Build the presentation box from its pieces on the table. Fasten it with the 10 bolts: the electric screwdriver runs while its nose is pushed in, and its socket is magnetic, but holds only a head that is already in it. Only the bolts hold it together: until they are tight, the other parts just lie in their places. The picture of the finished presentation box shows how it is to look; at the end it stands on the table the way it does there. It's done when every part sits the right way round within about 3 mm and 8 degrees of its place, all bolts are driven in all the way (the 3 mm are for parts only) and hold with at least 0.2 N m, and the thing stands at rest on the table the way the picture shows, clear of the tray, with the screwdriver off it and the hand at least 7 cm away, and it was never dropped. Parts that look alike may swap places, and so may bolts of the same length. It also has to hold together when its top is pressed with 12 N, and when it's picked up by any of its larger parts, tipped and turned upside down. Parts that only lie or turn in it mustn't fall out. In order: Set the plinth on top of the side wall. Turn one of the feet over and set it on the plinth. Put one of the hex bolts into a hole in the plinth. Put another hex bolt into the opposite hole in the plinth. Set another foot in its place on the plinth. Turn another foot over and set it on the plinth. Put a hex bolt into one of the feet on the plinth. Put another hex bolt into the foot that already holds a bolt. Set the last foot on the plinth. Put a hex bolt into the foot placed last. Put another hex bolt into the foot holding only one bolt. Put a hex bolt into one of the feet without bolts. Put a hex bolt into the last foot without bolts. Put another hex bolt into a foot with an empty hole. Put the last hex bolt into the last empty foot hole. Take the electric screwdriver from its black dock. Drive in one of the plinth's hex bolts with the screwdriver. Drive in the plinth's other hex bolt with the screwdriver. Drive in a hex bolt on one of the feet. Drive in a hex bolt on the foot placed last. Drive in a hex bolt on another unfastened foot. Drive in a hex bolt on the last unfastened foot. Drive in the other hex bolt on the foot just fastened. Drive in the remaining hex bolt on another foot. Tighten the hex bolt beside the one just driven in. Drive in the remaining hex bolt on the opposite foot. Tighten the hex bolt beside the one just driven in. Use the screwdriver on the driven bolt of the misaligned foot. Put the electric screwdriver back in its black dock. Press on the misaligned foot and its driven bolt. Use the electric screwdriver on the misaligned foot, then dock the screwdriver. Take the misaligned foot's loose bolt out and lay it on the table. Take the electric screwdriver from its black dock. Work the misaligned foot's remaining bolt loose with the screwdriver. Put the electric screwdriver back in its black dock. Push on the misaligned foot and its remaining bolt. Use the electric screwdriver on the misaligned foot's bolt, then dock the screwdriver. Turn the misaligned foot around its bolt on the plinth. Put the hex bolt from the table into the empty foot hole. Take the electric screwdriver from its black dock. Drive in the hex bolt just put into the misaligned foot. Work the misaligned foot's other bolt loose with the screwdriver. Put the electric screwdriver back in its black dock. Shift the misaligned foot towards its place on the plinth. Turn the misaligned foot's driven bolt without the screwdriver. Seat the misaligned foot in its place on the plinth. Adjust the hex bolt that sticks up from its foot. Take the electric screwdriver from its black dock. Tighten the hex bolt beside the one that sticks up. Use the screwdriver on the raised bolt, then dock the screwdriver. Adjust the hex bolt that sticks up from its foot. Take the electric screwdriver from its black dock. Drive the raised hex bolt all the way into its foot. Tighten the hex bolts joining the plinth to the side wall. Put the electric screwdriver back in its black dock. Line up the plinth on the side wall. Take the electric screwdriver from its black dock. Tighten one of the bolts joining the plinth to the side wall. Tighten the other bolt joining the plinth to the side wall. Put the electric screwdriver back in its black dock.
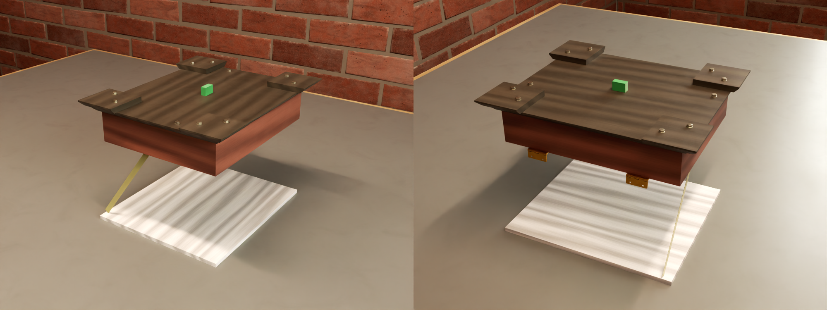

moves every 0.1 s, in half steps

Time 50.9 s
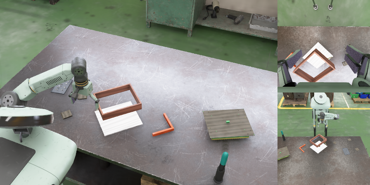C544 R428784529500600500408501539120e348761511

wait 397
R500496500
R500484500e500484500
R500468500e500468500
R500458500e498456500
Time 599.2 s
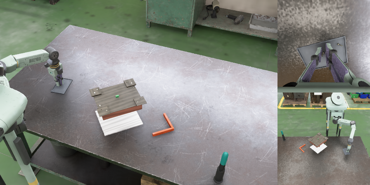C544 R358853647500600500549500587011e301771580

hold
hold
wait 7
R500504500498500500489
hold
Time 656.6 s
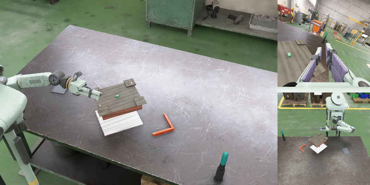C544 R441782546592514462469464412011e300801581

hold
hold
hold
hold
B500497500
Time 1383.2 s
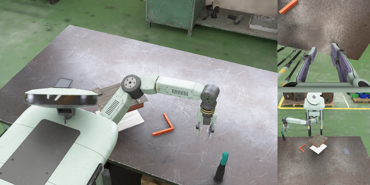C544 R576794489502600496599498486044e489750524

R576500420502484502500
R572500425504484501500
R569500427504486501500
R562500435502488500500
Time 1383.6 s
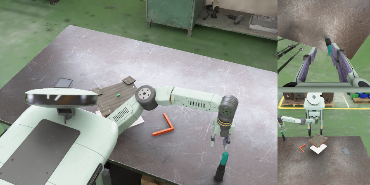C544 R590794473499600499600500496044e506751506

R550504449502490500500
R533506468502492500500
R517506483
R507504495
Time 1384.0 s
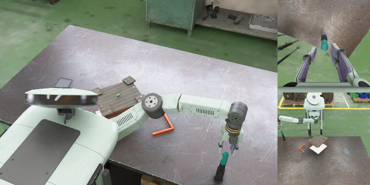C544 R596795467499600500600501501044e513753495

hold
hold
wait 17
R502504500
R502510500
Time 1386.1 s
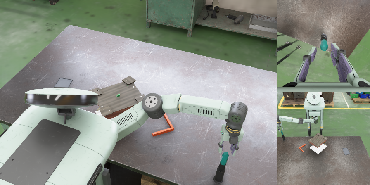C544 R597795466500600500600500501044e513753495

R500522500500502500500
R500534500
R502546500500502500500
R502556502
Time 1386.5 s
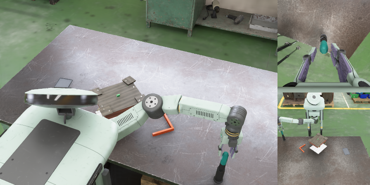C544 R597801466500600500600500500044e513755497

R500564502
R500566502
R500562500
R500554500
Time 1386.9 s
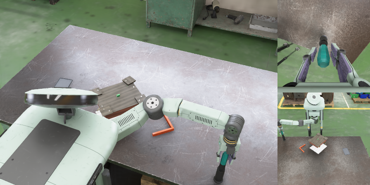C544 R597815466500600500600500499044e514761501

R500544500
R500536500
R500522498
R500512498
